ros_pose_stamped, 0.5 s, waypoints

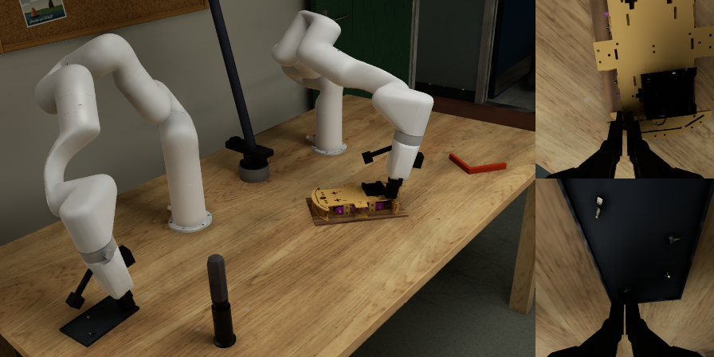R 255 -683 30, 2 21 -98, -100 5 -1, 2. L 486 62 75, -17 -16 -97, -67 74 -1, 5. Camera 1227 -1187 815, -63 64 -44, 73 68 -6
right_pose: {position: {x: 0.2545, y: -0.6835, z: 0.0302}, orientation: {x: -0.685, y: 0.721, z: 0.070, w: 0.079}}
right_gripper: {position: 0.0020}
left_pose: {position: {x: 0.4863, y: 0.0623, z: 0.0749}, orientation: {x: 0.355, y: -0.927, z: 0.044, w: 0.108}}
left_gripper: {position: 0.0052}

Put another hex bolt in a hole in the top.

right_pose: {position: {x: 0.2582, y: -0.6802, z: 0.0658}, orientation: {x: -0.688, y: 0.718, z: 0.070, w: 0.079}}
right_gripper: {position: 0.0000}
left_pose: {position: {x: 0.4857, y: 0.0621, z: 0.0732}, orientation: {x: 0.355, y: -0.927, z: 0.044, w: 0.108}}
left_gripper: {position: 0.0205}
